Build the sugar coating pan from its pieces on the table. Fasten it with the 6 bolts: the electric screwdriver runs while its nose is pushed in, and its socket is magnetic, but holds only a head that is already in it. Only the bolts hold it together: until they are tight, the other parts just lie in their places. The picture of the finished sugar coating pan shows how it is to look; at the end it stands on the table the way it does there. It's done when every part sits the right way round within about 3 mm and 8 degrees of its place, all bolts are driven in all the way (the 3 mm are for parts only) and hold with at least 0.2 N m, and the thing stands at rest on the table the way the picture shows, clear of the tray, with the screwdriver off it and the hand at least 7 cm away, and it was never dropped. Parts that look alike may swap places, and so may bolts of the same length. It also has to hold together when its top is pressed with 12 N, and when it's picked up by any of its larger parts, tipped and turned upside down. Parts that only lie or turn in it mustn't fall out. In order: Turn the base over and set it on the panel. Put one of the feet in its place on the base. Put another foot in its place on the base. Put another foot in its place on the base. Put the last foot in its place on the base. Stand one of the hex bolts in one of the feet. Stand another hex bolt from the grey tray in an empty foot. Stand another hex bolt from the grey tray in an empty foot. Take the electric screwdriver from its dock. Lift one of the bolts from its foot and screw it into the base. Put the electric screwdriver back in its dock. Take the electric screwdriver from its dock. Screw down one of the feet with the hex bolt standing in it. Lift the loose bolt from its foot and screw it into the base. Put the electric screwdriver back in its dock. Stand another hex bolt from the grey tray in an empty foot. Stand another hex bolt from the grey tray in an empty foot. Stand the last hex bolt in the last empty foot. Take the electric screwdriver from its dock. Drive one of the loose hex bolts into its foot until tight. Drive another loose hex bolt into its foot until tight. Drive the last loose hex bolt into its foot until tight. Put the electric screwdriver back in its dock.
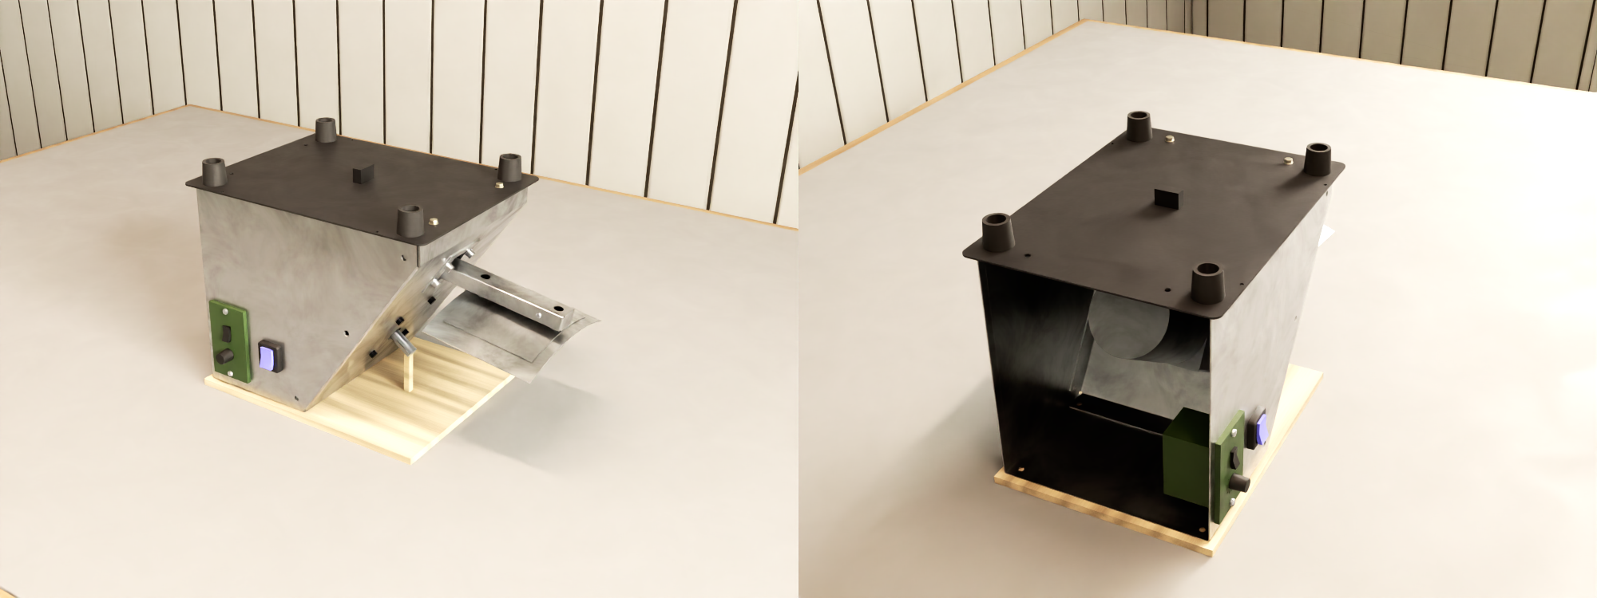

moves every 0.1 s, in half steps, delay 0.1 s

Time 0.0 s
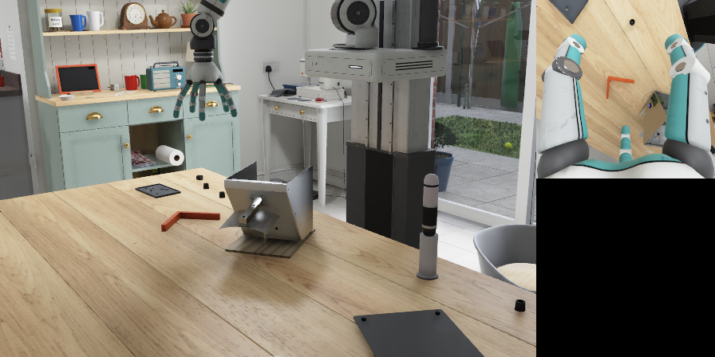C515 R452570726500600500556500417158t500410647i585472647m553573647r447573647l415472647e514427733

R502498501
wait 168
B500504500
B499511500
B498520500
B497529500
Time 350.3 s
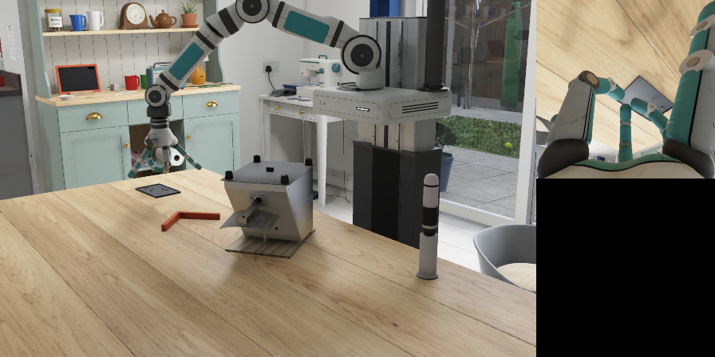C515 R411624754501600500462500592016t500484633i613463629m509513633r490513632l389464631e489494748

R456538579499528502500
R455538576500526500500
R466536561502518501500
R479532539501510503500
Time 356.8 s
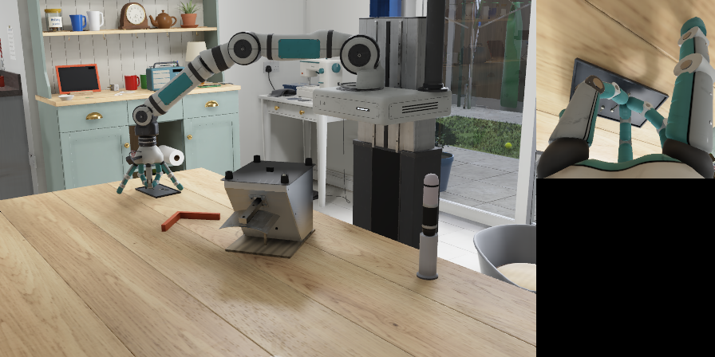C515 R397640774500600500484500599001t500492632i601467639m505507632r494508632l400467640e483524759

Ri497501502
Ri496501503
Ri496501502m499499500
Ri498501501
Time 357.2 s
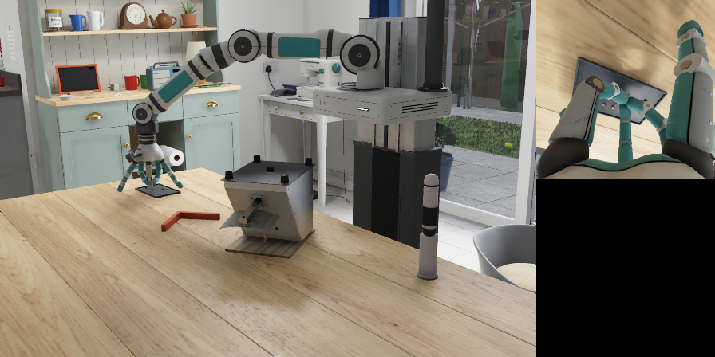C515 R397639774500600500485500599001t500492632i597468641m505507632r494508632l400467640e483523759

hold
Ri499500500
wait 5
Rt500502499
hold
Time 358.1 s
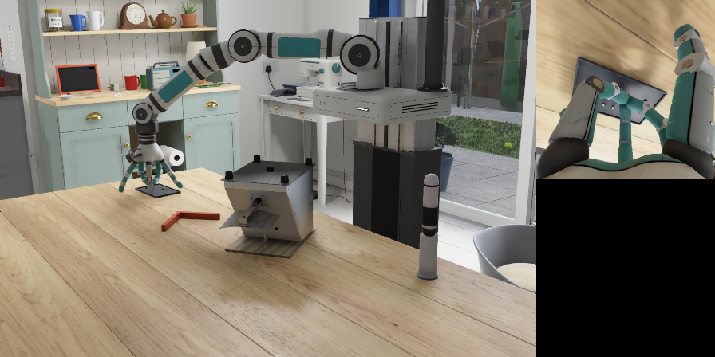C515 R397639774500600500485500599001t500492632i595469642m505507632r494508632l400467640e483523759

Rr502497498
hold
hold
Rm500499499
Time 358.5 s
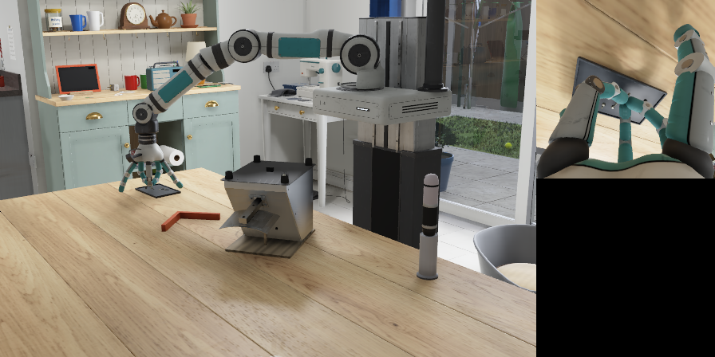C515 R397639774500600500485500599001t500492632i595469642m505507632r494507632l400467640e483523759

hold
R502500501500498500500i501500500m500499500
R502508501i502500499r501498498l496499497
R501514498i502499499
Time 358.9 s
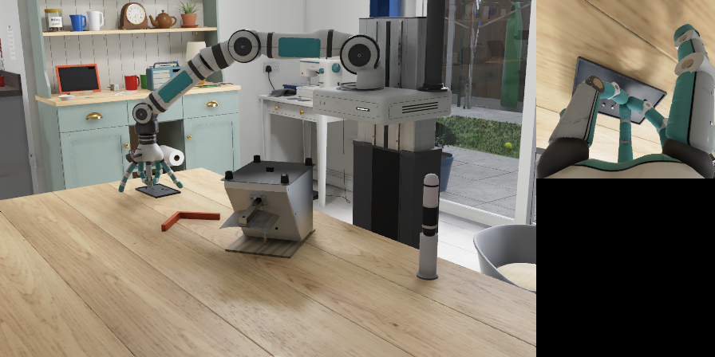C515 R397639774500600500484500599001t500492632i595469642m506506632r494507632l400467640e483524759

R502516497i502499499l495499496
R503512499i503499498
R503506499l495499496
Ri502499499
